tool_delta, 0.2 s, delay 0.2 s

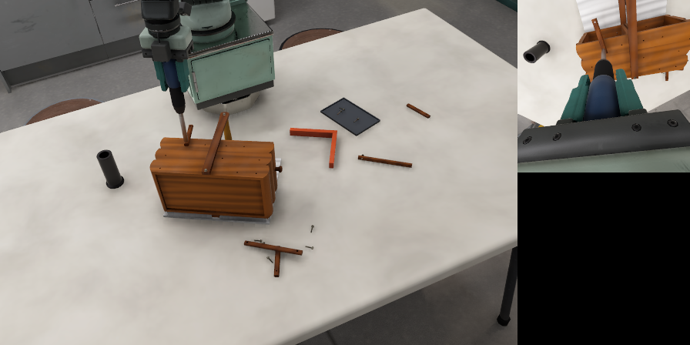R -228 600 888, -2 100 -6, 98 1 -17, 34. Camera 920, -5 70 71, 100 8 0

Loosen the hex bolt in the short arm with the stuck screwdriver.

R501498501499500500467
